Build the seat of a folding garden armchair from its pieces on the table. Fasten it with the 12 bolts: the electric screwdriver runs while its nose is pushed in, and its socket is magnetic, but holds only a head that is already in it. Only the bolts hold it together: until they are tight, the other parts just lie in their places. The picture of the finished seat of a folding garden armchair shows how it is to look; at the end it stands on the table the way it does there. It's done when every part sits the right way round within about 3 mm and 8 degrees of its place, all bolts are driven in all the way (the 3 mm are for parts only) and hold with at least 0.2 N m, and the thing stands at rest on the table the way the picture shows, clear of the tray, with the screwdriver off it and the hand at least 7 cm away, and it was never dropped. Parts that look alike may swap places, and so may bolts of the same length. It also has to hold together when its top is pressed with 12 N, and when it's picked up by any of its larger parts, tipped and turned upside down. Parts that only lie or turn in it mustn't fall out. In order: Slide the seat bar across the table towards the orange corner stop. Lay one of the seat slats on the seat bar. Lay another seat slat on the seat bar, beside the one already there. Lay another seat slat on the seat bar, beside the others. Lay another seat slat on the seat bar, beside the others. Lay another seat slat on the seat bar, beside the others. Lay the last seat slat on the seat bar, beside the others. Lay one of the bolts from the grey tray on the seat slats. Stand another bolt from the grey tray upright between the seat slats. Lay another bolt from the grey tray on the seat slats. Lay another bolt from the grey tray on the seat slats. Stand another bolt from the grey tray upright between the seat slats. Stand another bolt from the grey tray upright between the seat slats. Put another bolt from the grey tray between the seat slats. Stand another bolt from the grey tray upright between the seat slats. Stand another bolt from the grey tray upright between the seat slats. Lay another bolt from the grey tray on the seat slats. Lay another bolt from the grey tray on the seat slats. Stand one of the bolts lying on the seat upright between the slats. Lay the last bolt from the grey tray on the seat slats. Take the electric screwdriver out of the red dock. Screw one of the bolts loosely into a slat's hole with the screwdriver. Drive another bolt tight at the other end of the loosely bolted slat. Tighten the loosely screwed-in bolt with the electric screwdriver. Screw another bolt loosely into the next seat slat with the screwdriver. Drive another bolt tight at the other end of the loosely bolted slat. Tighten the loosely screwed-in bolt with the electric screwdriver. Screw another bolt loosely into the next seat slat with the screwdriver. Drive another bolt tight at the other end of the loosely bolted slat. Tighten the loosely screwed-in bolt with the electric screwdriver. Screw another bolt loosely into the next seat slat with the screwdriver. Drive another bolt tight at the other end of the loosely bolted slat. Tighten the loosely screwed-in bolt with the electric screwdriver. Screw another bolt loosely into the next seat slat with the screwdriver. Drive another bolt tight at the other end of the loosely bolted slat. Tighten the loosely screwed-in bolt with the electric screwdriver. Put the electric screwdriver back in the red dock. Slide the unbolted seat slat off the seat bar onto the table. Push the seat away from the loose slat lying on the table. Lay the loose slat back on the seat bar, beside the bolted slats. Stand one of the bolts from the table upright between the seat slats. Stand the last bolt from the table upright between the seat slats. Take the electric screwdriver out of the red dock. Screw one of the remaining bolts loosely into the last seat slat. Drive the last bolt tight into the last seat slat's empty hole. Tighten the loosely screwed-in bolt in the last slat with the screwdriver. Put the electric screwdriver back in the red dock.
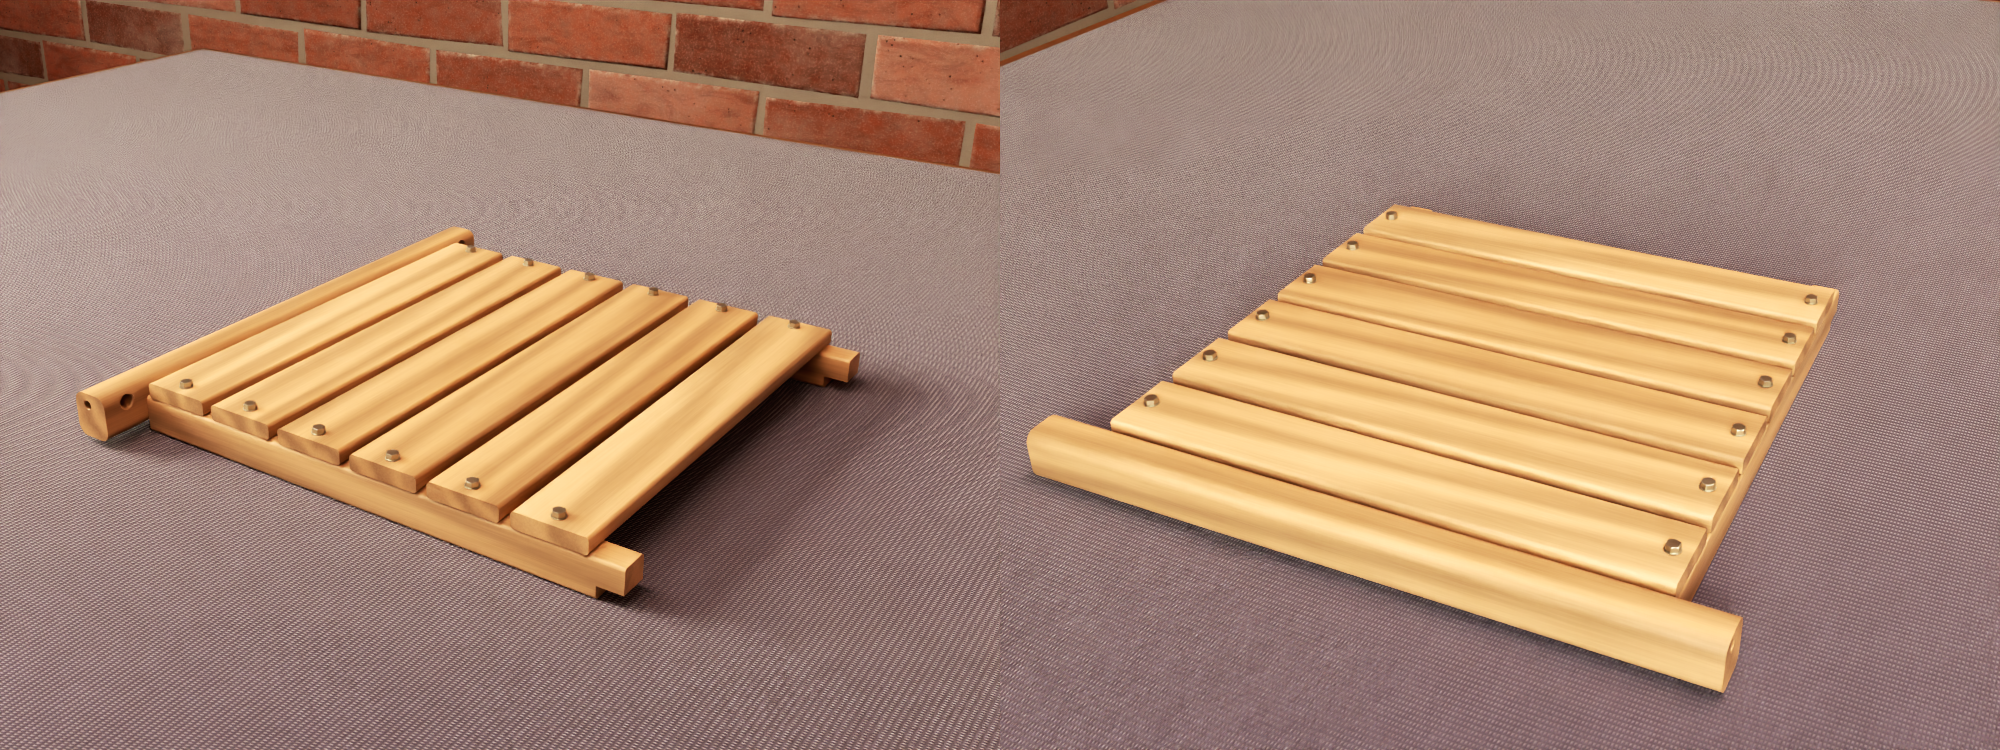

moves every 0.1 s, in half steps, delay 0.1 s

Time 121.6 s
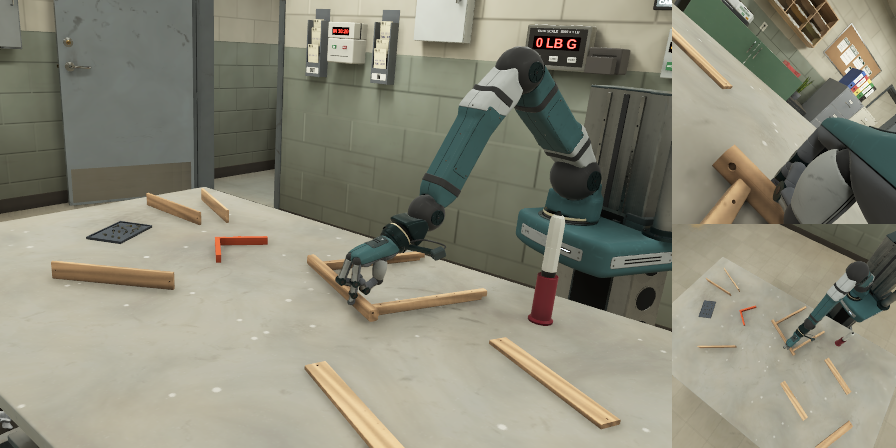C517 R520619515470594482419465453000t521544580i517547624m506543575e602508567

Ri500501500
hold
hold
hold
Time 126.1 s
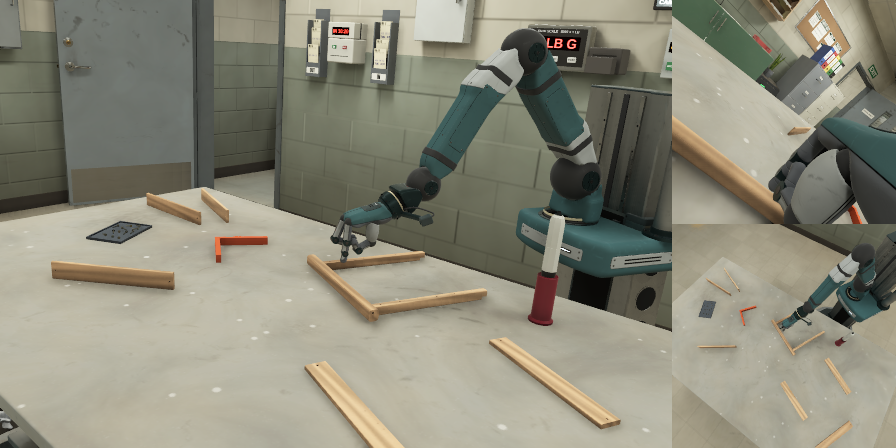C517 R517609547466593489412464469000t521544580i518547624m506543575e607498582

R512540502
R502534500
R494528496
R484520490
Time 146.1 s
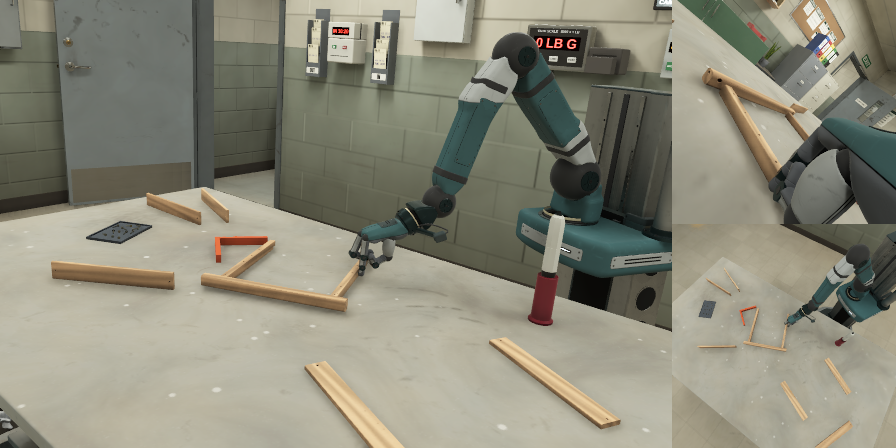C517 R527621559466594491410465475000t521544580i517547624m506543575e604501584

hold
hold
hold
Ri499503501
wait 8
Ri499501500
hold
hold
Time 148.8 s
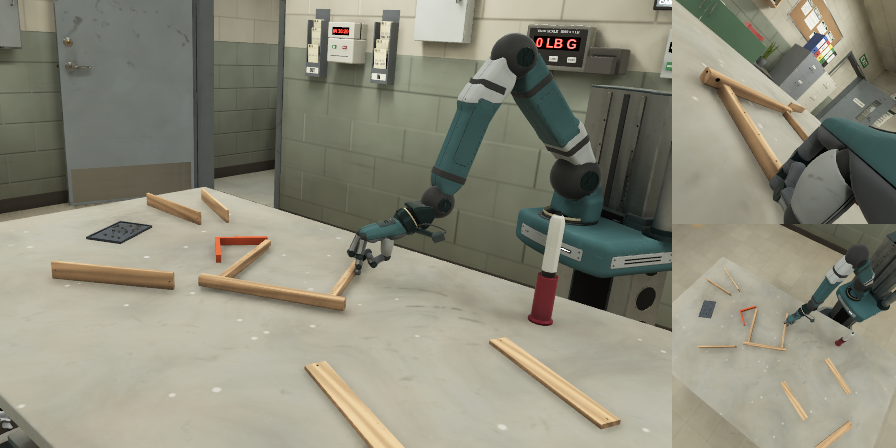C517 R526621559466593491410464476000t521544580i517550625m506543575e603501584

hold
Ri500499500
hold
hold
Ri500499500
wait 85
R502488500
R504474500
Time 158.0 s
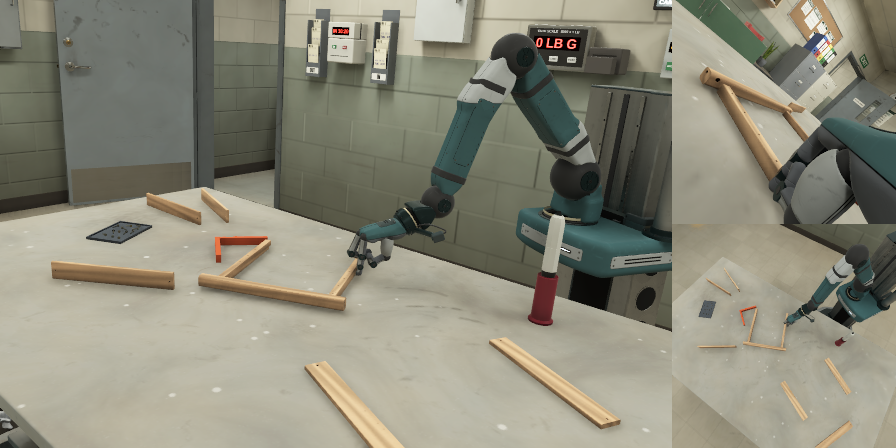C517 R526621559466593491410464476000t521544580i517547624m506543575e603501584

R506460500
R506456500
R506460500
R506470500
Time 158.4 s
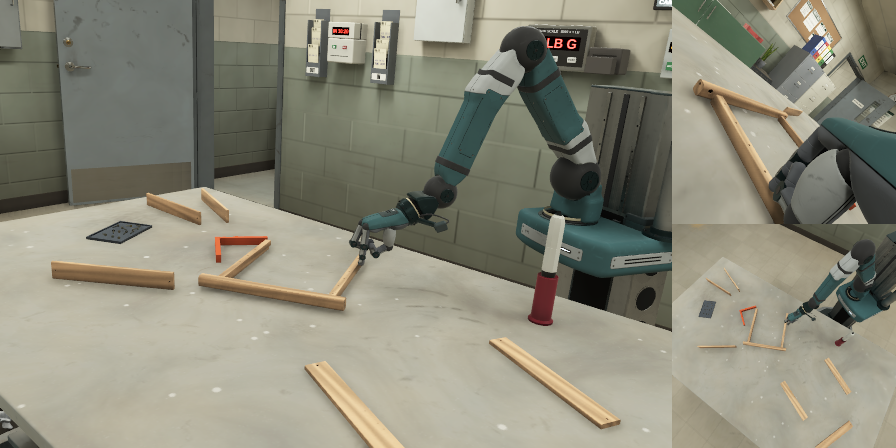C517 R527614559465593490410464476000t521544580i517547624m506543575e609496586

R502484500
R500492498
hold
R500500500
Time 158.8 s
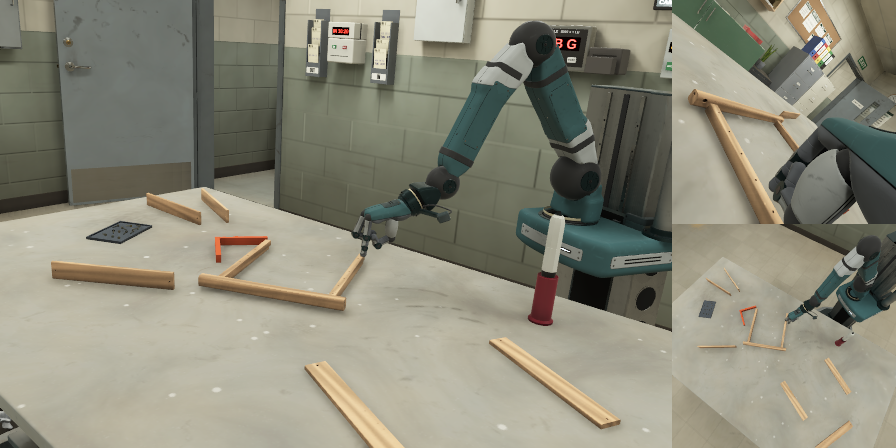C517 R528610559466593490410464476000t521544580i517547624m506543575e613494586

hold
Ri500501500
Rt501503501i499507502
Rt503509506i499527505m500499497
Rt507523511i504546503m500498495
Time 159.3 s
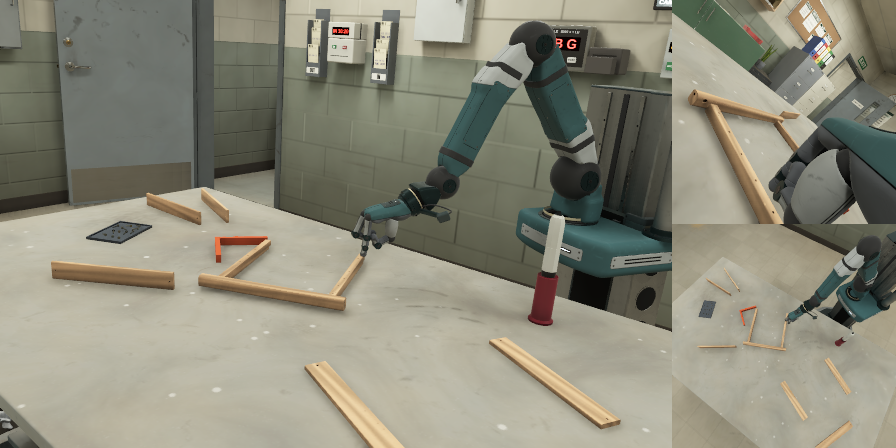C517 R528610559466593490410464476000t522545581i517550625m506543574e613494586

Rt509528513i509549497m500497491
Rt508524508i509539493m499499494
Rt504515500i507517495m499499495
Rt502506500i505506498m500499497
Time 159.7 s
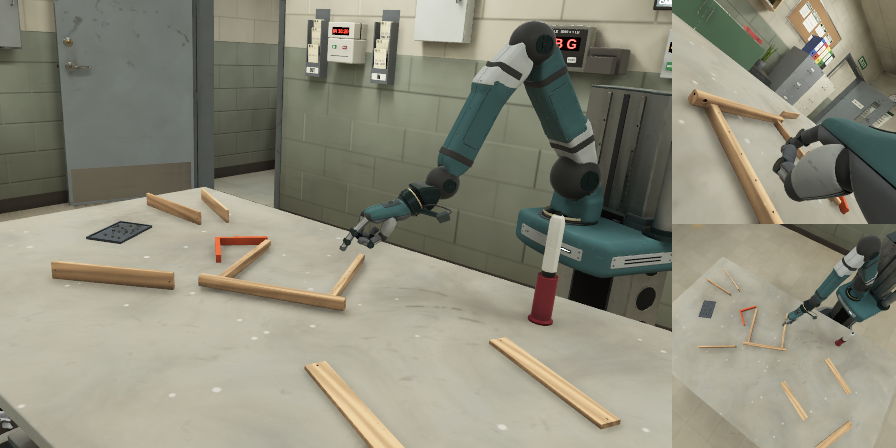C517 R528610559466593490410464476000t531573595i525604624m505541566e613494586

Rt501503500i503504498m500499498
hold
Rt501501500
R500500496502498500500
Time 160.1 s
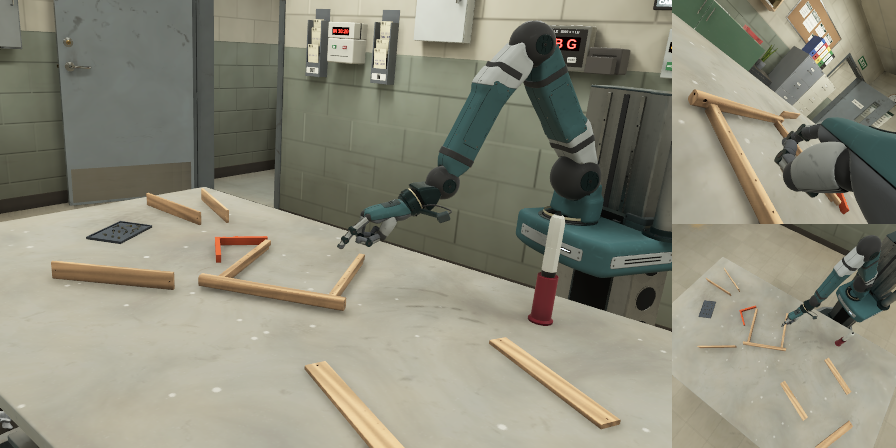C517 R528610559466593490410464476000t532578595i528609622m505540564e613494586

R496498478502494500500
R490498454500492498500
R482500430500488498500
R476500412500484498500
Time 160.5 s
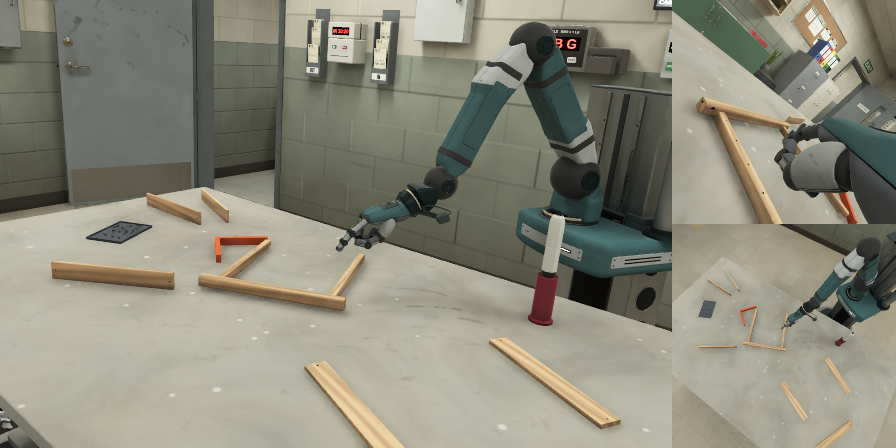C517 R527609553467594489411465472000t533578595i528610621m505540564e613494585

R476498402500482498500
R478496398500484498500
R480494396500484498500
R484492396500484498500
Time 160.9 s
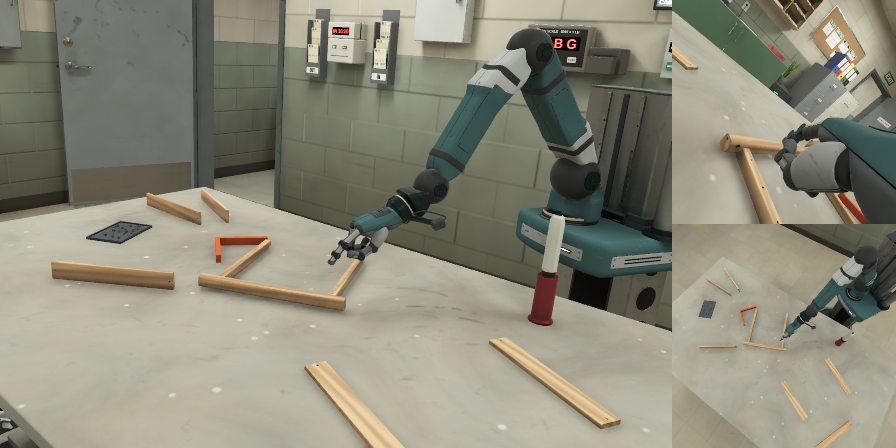C517 R522609534470594487414467461000t533578595i528610621m505540564e609498578

R486494396500484498500
R486496396500484498500
R488500394500484498500
R492502392500484498500
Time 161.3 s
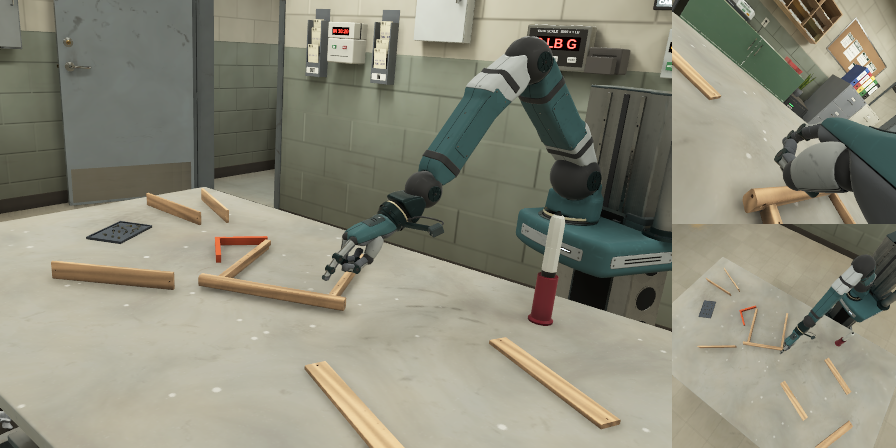C517 R518608512473595484419469451000t533578595i528610621m505540564e607503570

R499502390500484498500
R503500390500486498500
R504502392500486498500
R506504396500486500500
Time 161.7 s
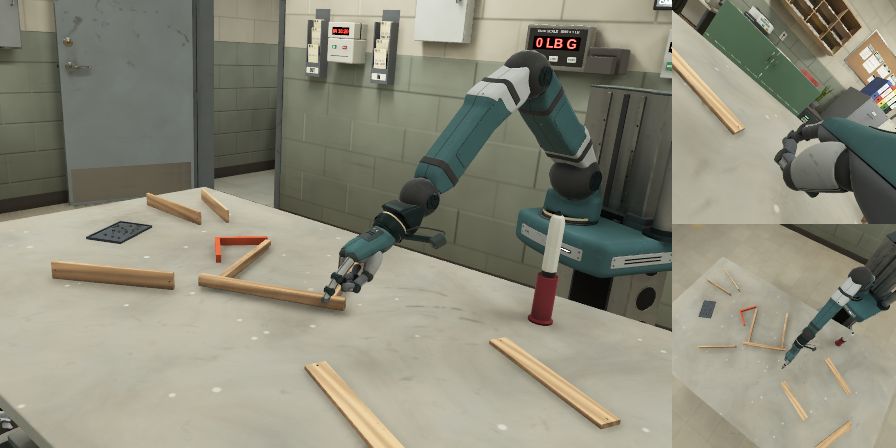C517 R518609490477596483424471442000t533578595i528610621m505540564e604510561

R510506396500486500500
R516506394500486498500
R518506396500486498500
R516506400500488500500
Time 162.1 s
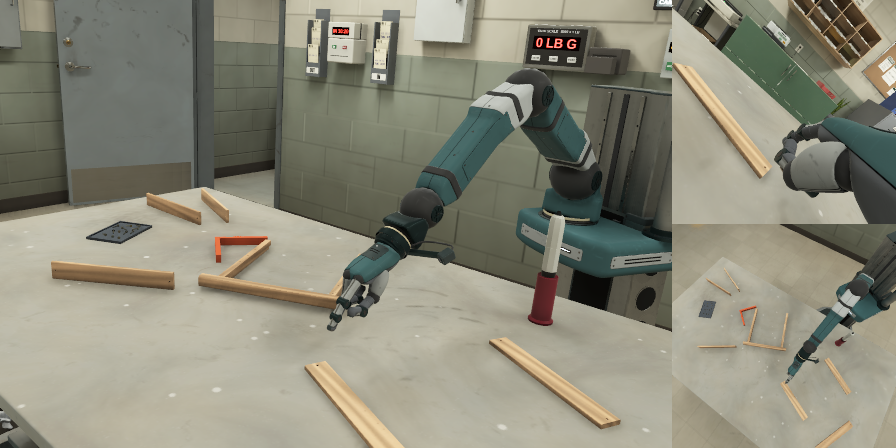C517 R520610468480596482429473435000t533578595i528610621m505540564e603518551

R516508400500488500500
R518510398500488498500
R516512404500488498500
R514510416500490500500
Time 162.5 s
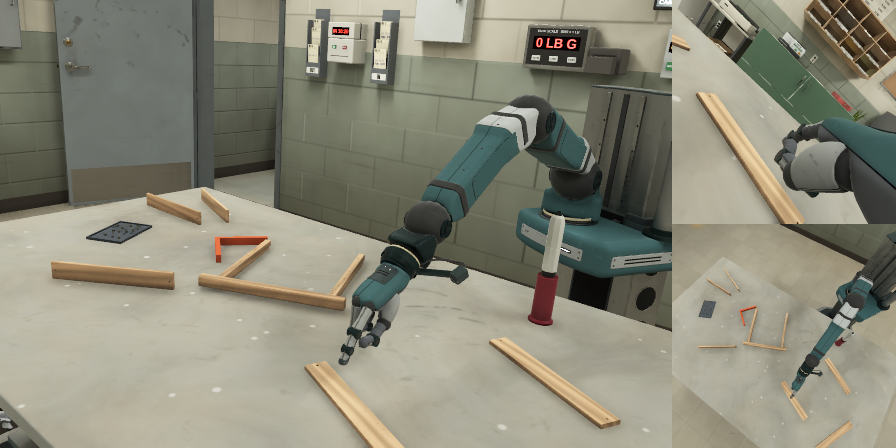C517 R523612448483597481435474429000t533578595i528610621m505540564e602530542

R512508434500492500500
R510504454
R504500476
hold
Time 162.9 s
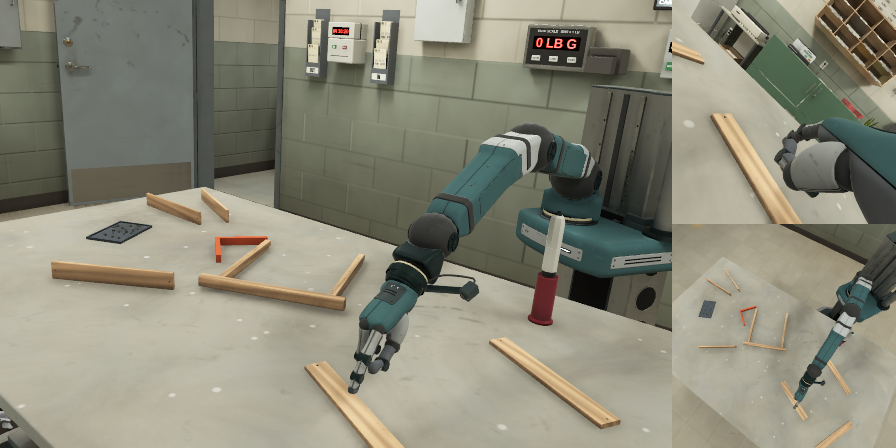C517 R525613436484597481438475425000t533578595i528610621m505540564e602543535

R502500498
hold
hold
hold
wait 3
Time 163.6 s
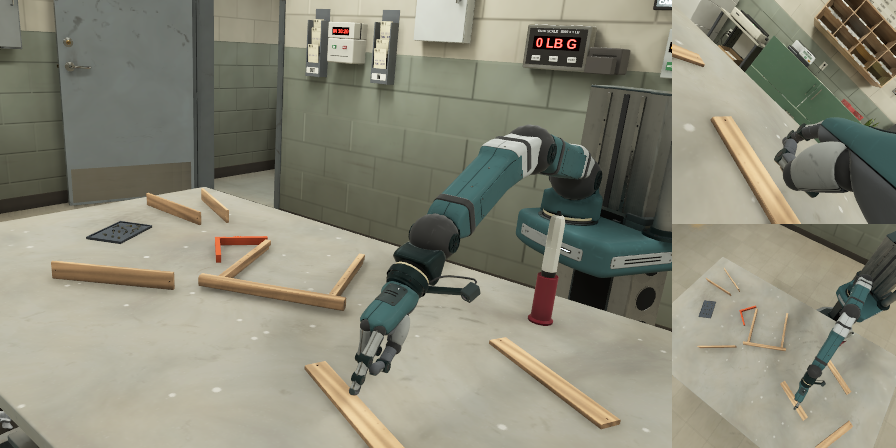C517 R525613435484597480438475425000t533578595i528610621m505540564e602544534

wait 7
R496510500
R490530498
R488544498
R492548498
R494542500
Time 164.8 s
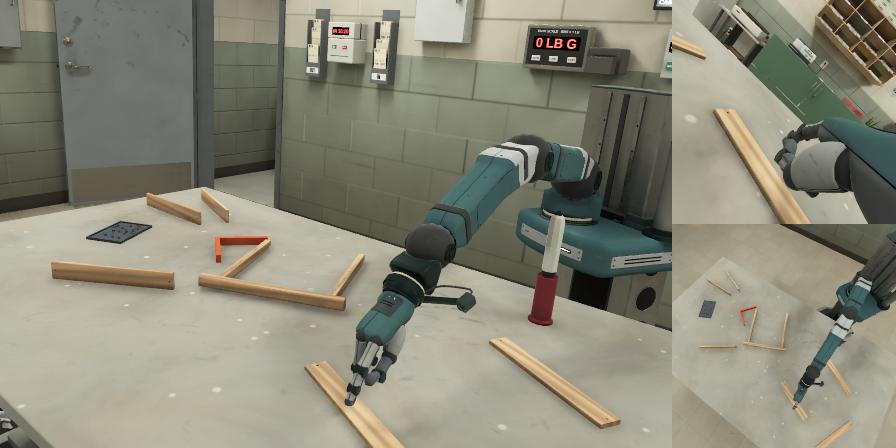C517 R524619435484597481438475426000t533578595i528610621m505540564e601551533

R496536502
R502526504
R514514508
R528504512500498500500
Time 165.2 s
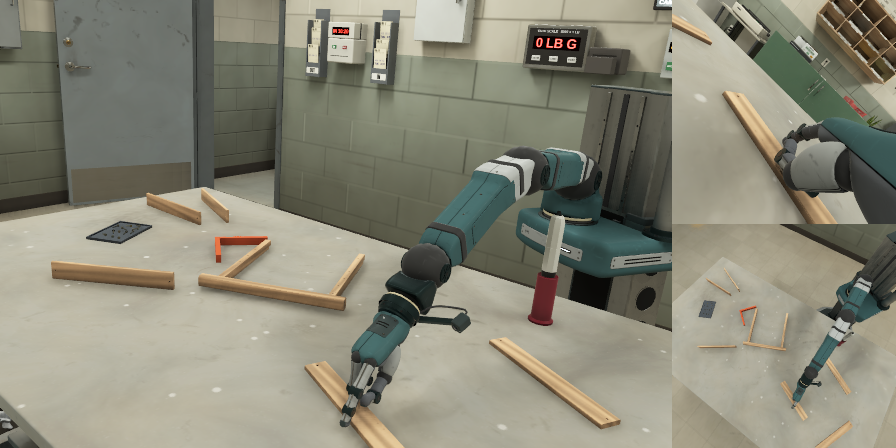C517 R523626435484597481438475426000t533578595i528610621m505540564e601554533

R538500518500496500500
R548498524
R554496530500496500500
R556496538i501499500
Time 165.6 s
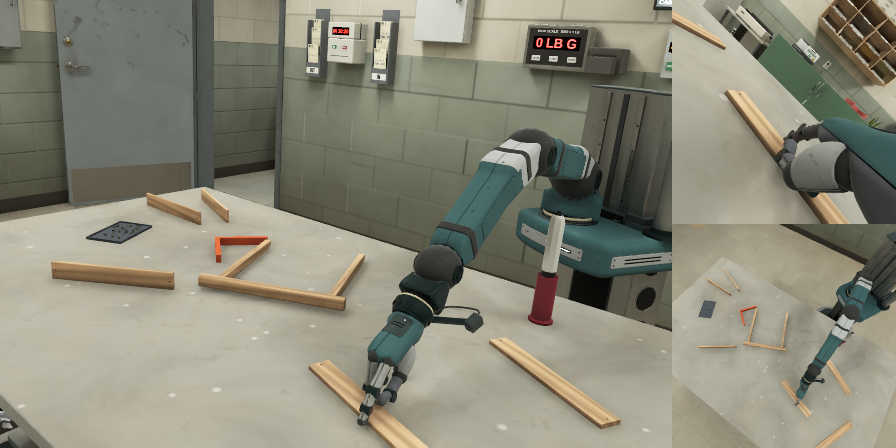C517 R530627438484597480439474425000t533578595i528611621m505540564e603543534

R554498542
R548500542502498498500
R540502538
R530502532
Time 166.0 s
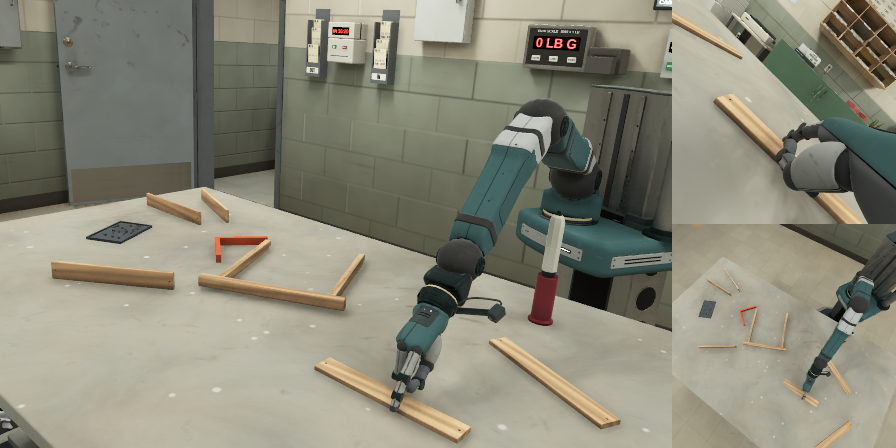C517 R541626447484597479441474424000t533578595i529611621m505540564e607530537

R522502524i499499501
R514502514
hold
Ri500498501
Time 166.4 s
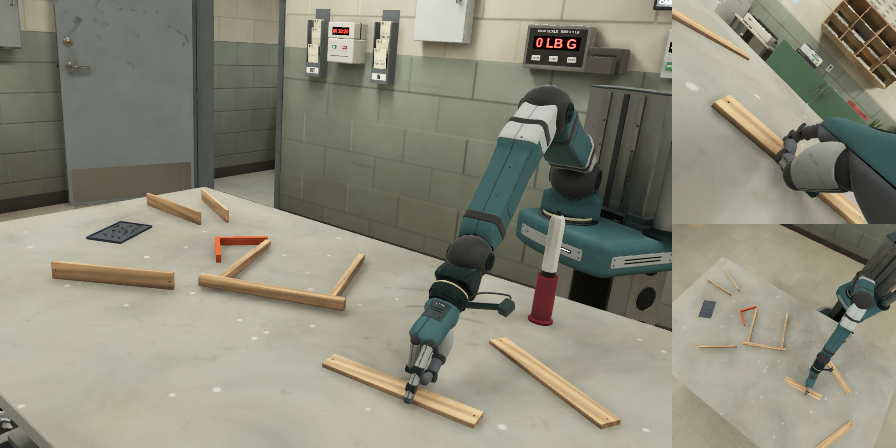C517 R546626452484597480441474423000t533578595i529611621m505540564e609525539

hold
Ri500499500
hold
hold
Ri500499500
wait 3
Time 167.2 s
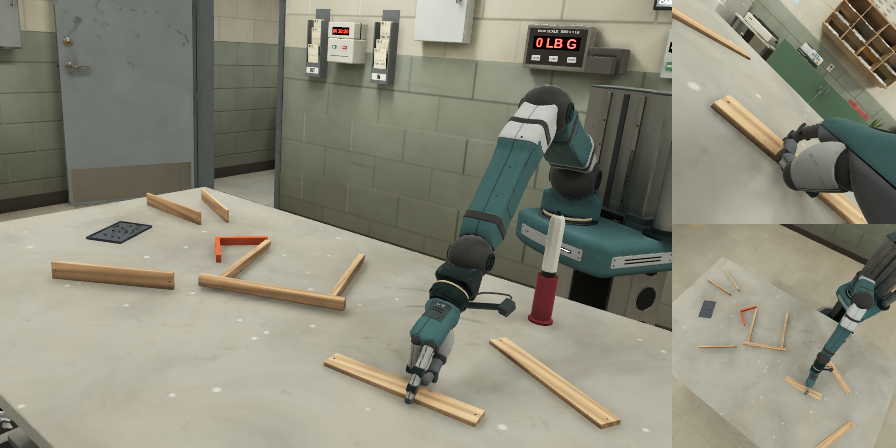C517 R546626452485597480441475423000t533578595i529610621m505540564e609525539

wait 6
Ri501500501
hold
hold
Ri500499500
Ri499500499
Ri499501499
Ri499500500
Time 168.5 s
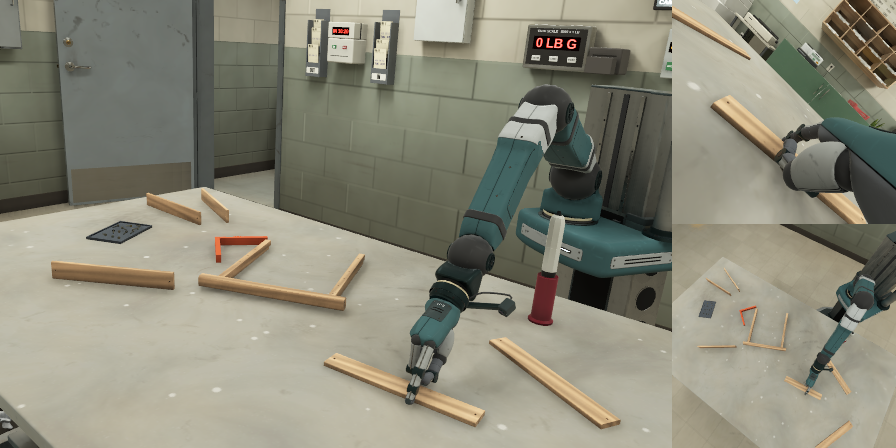C517 R546626452485597480441475423000t533578595i529610622m505540564e609525539

hold
Ri500499500
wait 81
R500494500
R498480498
R498466496
